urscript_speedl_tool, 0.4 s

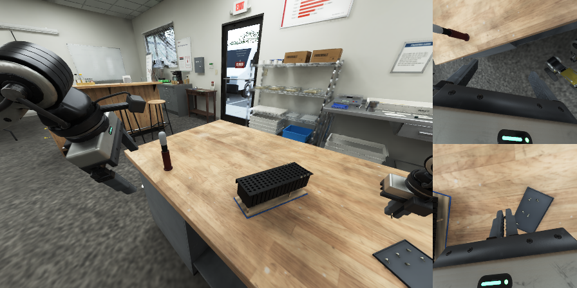R 503 357 278, 19 95 25, 78 0 -63, 6. L -198 195 275, 11 91 41, 31 36 -88, 108. Base. Camera 485, 0 45 89, 100 0 0

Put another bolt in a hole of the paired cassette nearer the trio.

speedl(in_tool([0.013, -0.238, -0.043, 0.00, 0.45, 0.06]), a=5) # right
rq_move(254) # right
speedl(in_tool([0.000, 0.000, 0.000, 0.00, 0.00, 0.00]), a=5) # left
rq_move(5) # left
set_base([0.000, 0.000, 0.000])
